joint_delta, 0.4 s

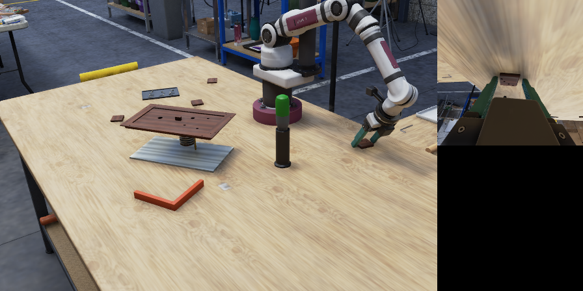R joints -93 61 78 -17 89 -15, -56 344 16, -14 -56 -82, 97 -24 0, 55. Camera 957 1205 667, -45 -77 -45, -84 53 -6

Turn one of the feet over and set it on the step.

R500500502503496500463
